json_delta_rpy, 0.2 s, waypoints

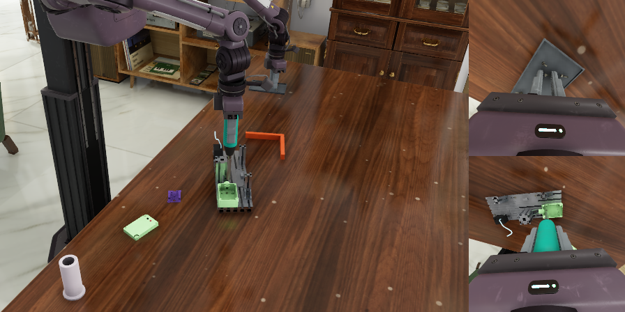R 526 -182 222, 1 0 -100, 44 -90 0, 36. L 424 603 15, -1 0 -100, 64 -77 0, 16. Base. Camera 901 -1229 873, -27 79 -54, 93 35 4

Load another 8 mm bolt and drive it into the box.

{"right": {"position": {"x": 0.0, "y": 0.1, "z": 1.1}, "grip": 0.24}, "left": {"position": {"x": -0.3, "y": -0.4, "z": 3.4}, "rotation": {"roll": 0.0, "pitch": 0.0, "yaw": 0.5}}, "base": {"forward": -0.2, "left": -0.2, "turn_left": 0.0}}
